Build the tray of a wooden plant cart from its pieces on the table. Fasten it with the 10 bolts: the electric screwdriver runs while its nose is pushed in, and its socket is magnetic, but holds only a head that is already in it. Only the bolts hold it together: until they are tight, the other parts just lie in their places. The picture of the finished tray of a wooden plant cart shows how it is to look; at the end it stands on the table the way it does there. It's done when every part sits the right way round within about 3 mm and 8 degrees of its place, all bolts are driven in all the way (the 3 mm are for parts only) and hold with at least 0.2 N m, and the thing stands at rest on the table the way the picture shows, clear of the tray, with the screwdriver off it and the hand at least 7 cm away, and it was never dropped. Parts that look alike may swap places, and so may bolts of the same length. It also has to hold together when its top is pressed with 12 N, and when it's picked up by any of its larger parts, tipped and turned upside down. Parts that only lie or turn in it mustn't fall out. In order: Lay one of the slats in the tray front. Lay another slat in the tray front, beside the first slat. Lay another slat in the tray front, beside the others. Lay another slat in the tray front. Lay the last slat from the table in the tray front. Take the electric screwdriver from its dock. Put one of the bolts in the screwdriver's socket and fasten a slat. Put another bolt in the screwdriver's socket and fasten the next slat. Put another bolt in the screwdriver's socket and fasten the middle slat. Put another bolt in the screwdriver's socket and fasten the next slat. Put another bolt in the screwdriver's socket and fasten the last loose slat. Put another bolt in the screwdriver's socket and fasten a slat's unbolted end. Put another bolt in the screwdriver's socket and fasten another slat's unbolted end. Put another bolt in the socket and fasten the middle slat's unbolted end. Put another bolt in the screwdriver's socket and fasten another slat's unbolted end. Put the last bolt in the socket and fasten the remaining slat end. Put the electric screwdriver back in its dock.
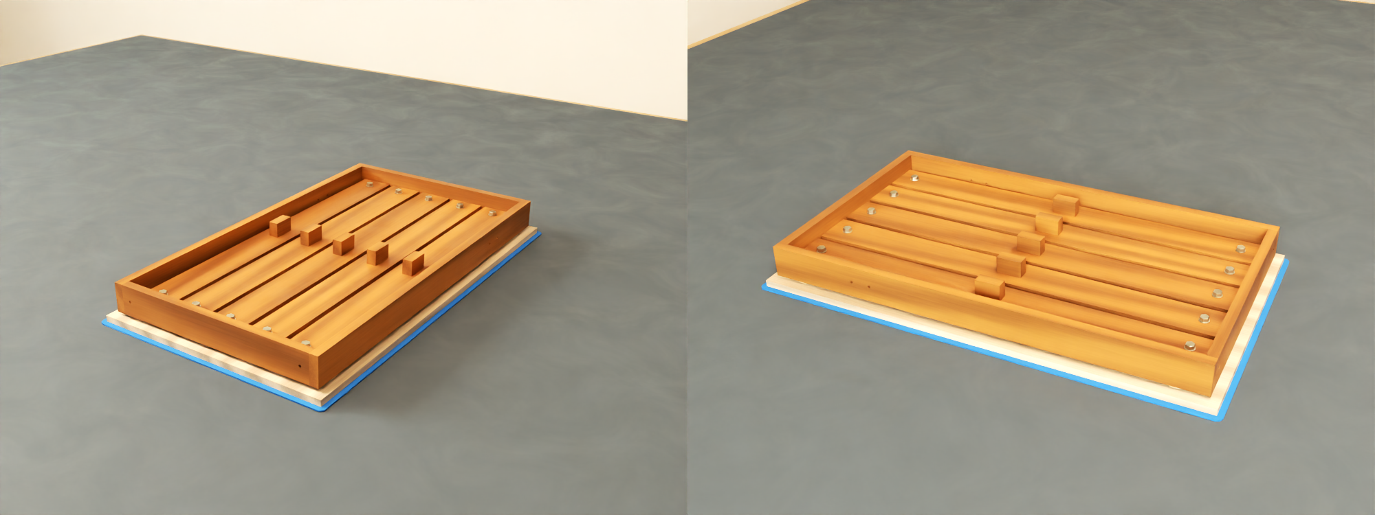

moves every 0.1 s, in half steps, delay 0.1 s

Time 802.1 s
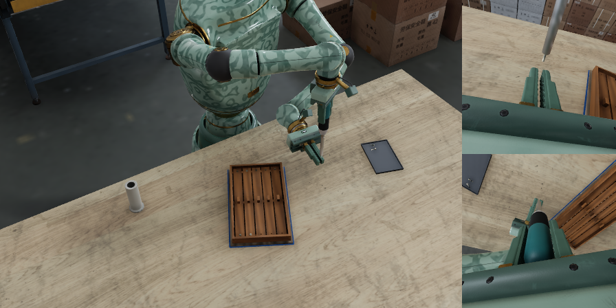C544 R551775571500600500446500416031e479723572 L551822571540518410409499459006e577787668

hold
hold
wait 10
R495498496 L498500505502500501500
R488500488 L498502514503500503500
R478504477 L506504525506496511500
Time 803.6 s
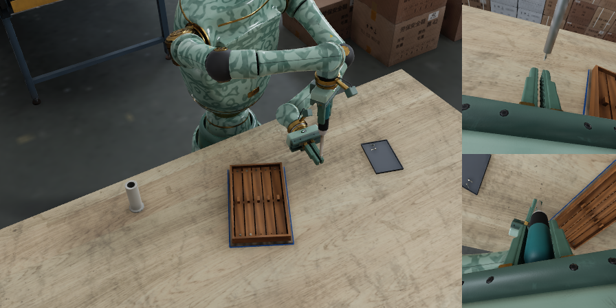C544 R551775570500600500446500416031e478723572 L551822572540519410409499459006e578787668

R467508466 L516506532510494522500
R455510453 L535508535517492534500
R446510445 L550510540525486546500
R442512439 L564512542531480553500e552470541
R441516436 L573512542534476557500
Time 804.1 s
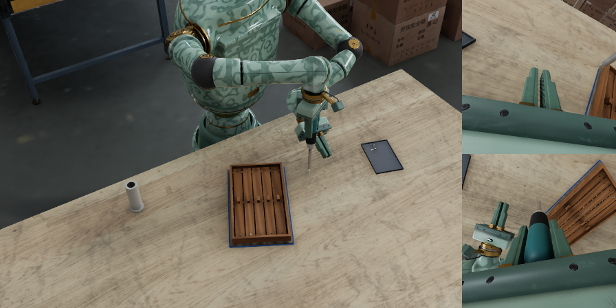C544 R539778558501600500446501416031e468725567 L560824582537546419416479449006e586786677

R442518434 L578512542535472558500
R442518434 L581510545538468557504
R441516436 L580510547542462554500
R442516439 L576510545543458550500
R440516438 L574514544543458546500
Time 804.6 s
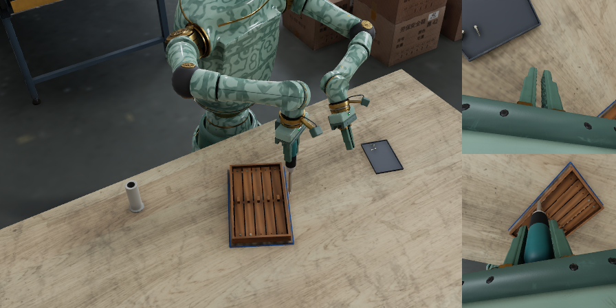C544 R523784540501600500446501416031e455728563 L581828594522585453453467418009e598776685

R439516435 L572520545545456540500
R439514435 L563524541542460532500
R442516439 L549522533535466525500
R450514447 L535518525528474517500
R459512455 L521514516519482511500
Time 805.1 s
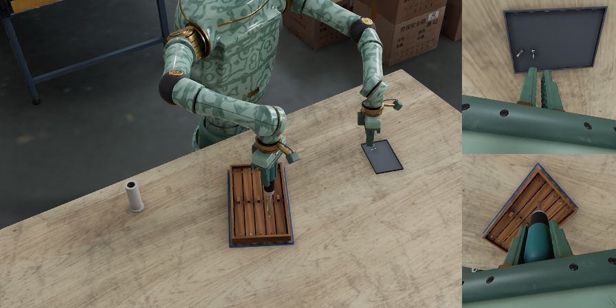C544 R506789522501600501446501416031e445732561 L598834604502600493494493400009e597770681

R469506466 L511508509511490505500
R479502478
R488500488 L501498503
hold
hold
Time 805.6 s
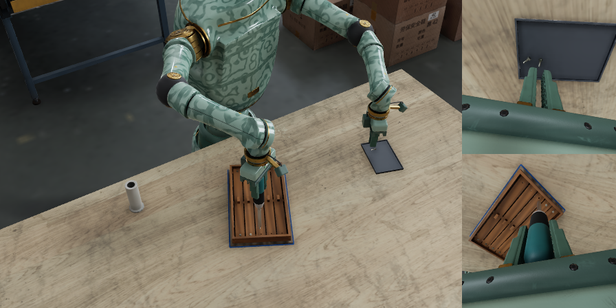C544 R500792515501600500446500416031e444734560 L600835605498600500500500400009e594770677

hold
hold
hold
hold
hold
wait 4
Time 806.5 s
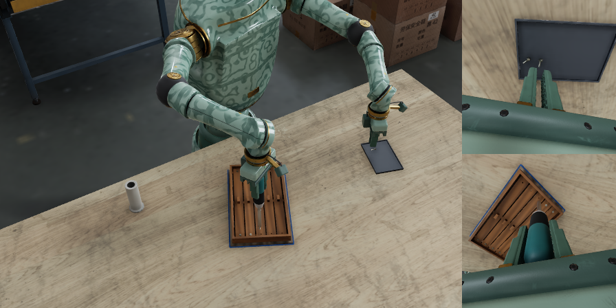C544 R500792515500600500446500416031e444734560 L600835605499600500500500400009e594770677

hold
hold
hold
hold
hold
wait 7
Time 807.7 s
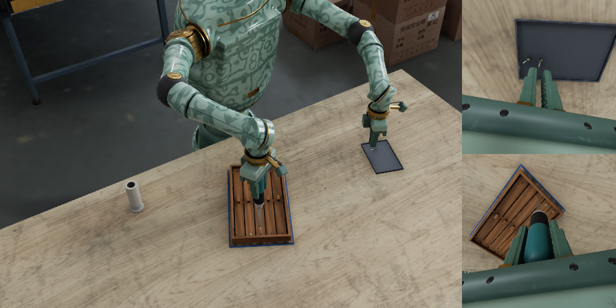C544 R500792515500600500446500416031e444734560 L600835605499600500500500400009e594770677

hold
hold
hold
hold
hold
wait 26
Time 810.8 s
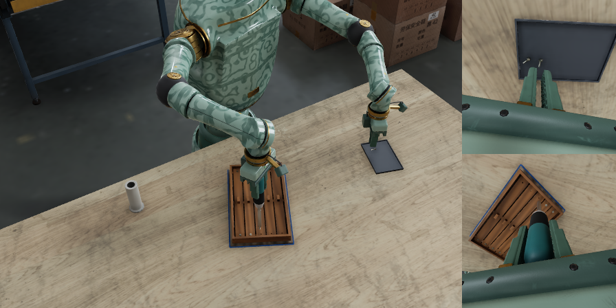C544 R500792515500600500446500416031e444734560 L600835605499600500500500400009e594770677

hold
hold
hold
hold
hold
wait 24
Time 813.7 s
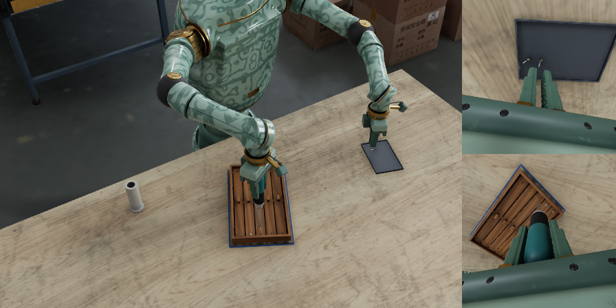C544 R500792515500600500446500416031e444734560 L600835605499600500500500400009e594770677

hold
hold
hold
hold
hold
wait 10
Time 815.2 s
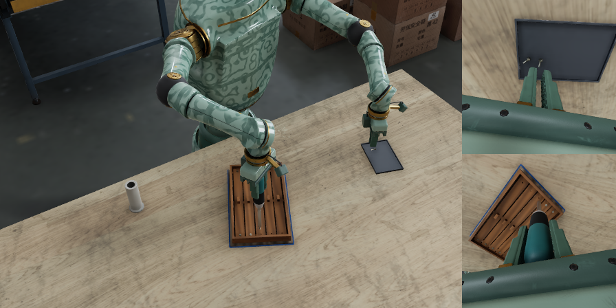C544 R500792515500600500446500416031e444734560 L600835605499600500500500400009e594770677

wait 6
R500500500 L499500502
R503510499 L499506502500498500500
R503520499 L500516500
R501518498 L501522498500498500500
R500514500 L498522499500498500500
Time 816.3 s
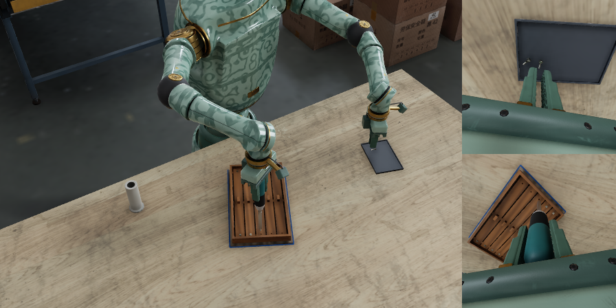C544 R501794514500600500446500416031e444736560 L600837605499600500501500400009e594771677

R499510502 L497518501
R499504502 L499514502
R499500502 L499510502
L499506502
hold
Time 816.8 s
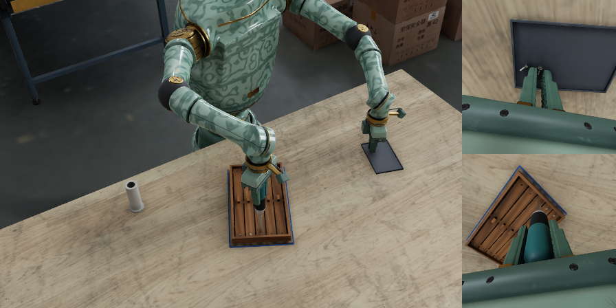C544 R501798514501600500446500416031e444737560 L600842605499600500502500400009e592774676

hold
L499502502500498500497
hold
L499502502500500500497
hold
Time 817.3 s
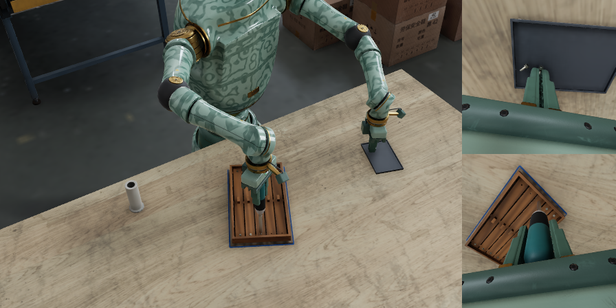C544 R501798514501600500446500416031e444737560 L600842605499600500503500400001e592774676

hold
hold
hold
L499502502500500500504
hold
hold
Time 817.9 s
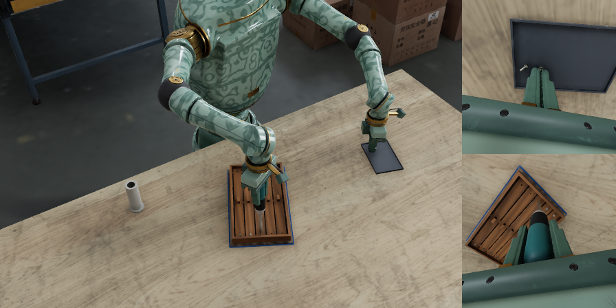C544 R501798514501600500446500416031e444737560 L600842605499600500502500400002e592774676

hold
hold
hold
hold
hold
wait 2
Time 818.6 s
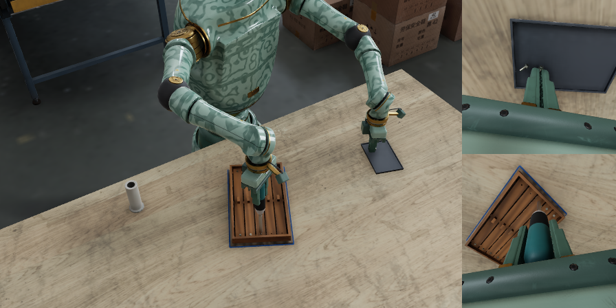C544 R501798514501600500446500416031e444737560 L600842605499600500502500400002e592774676

hold
hold
hold
hold
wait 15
R500502500 L499498502
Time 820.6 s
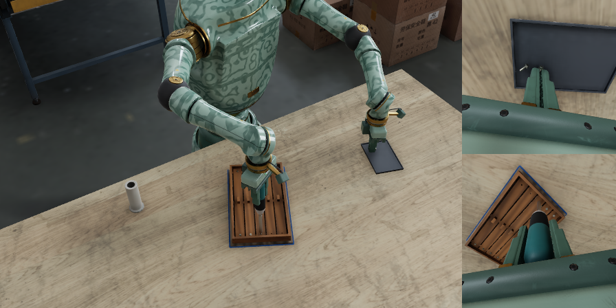C544 R501798514501600500446500416031e444737560 L600842605499600500502500400002e592774676

R500508500 L499492502
R499510502 L498478499496502498500
R499508502 L495466498493506497500
R497508501 L486456492486516492500e524478524
R498508499 L480448482478524486500
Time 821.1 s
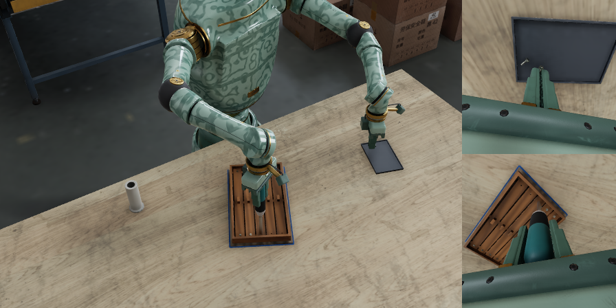C544 R501800514501600500446500416031e445738560 L599837604501600496498496400002e594772678

L466448474470530480500
R500506500 L453448463461536474500
L441456456458540466500
L431464449459542460500
L427472447461542456500
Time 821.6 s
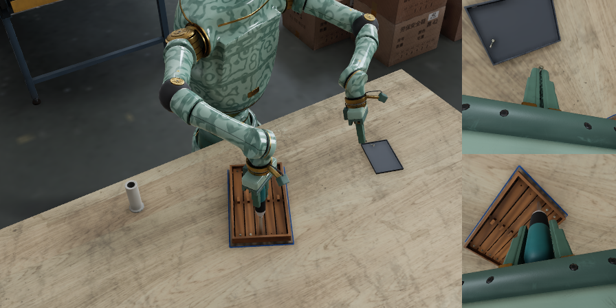C544 R501800514500600500446500416031e445738560 L587824595519590460462469413002e600769685

R497506501 L425478447460538451500
R497506501 L423486448462534448500
L422490449463530446500
R498508499 L424498450465526442500
L427506454465522441500
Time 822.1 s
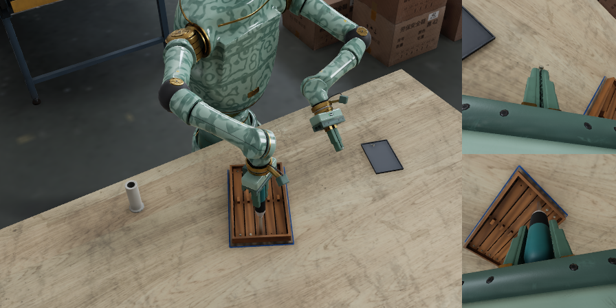C544 R501800514501600500446500416031e445738560 L566819581535555424422473444002e593778679

L434508461471518447500
L446510469476514456500
L462510478482508468500
R500508500 L475508487488504477500
L490504493495502487500
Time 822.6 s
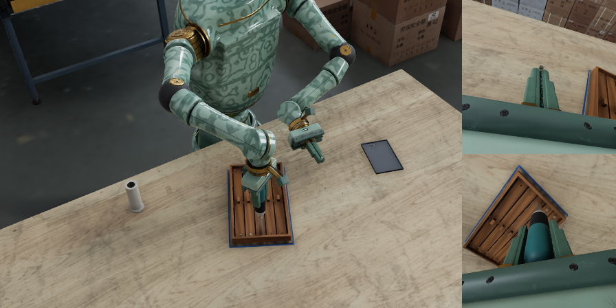C544 R501800514501600500446500416031e445739560 L551821572540520410409497459002e579788670

hold
hold
L500500500
hold
hold
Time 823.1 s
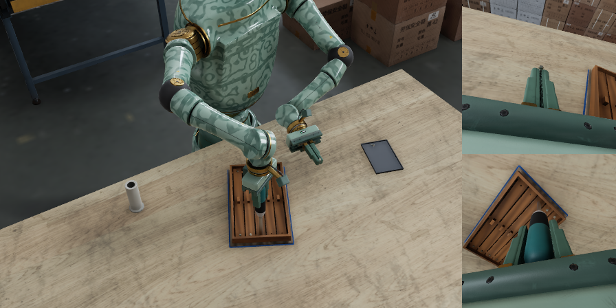C544 R501800514500600500446500416031e445739560 L551822572540517410409500460002e577788669

R499508502
hold
hold
hold
hold
